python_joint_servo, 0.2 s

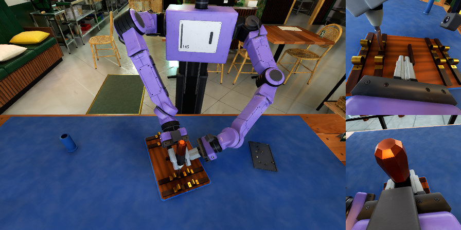R joints 106 8 30 82 -13 31 -41, 689 -42 127, 79 36 -49, 42 -91 0, 36. L joints 56 24 94 61 130 36 -97, 597 -23 31, 23 -85 -47, -97 -26 0, 3. Torso joints 764. Base. Camera 989 -58 634, -74 -5 -68, -9 100 2
right.servo_j([1.858, 0.131, 0.519, 1.439, -0.225, 0.546, -0.716])
right.gripper.move(0.036)
left.servo_j([0.981, 0.411, 1.649, 1.064, 2.272, 0.627, -1.695])
left.gripper.move(0.003)
torso.move(0.764)
base.move(0.000, 0.000, 0.000)

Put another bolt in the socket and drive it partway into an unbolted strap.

right.servo_j([1.844, 0.127, 0.518, 1.426, -0.229, 0.545, -0.715])
right.gripper.move(0.026)
left.servo_j([0.968, 0.397, 1.658, 1.037, 2.274, 0.637, -1.719])
left.gripper.move(0.007)
